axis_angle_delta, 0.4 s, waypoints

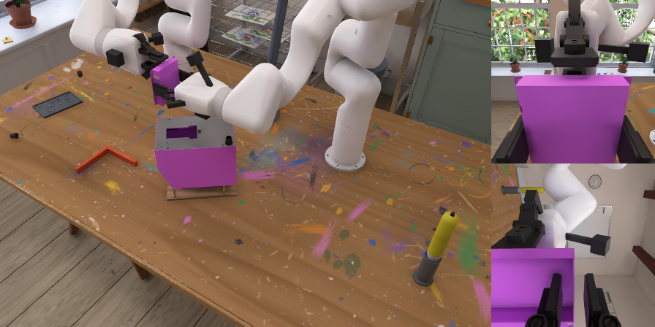R 427 -64 390, 0 100 0, 0 0 100, 20. L 428 -28 343, 0 -100 1, -100 0 0, 72. Camera 1132 648 928, -63 -41 -66, -55 84 1

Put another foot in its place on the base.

right position: 0.1 -3.8 -0.3; rotation: -0.60 -0.80 0.04 4.1
left position: 0.0 0.8 -0.1; gripper: 6.3
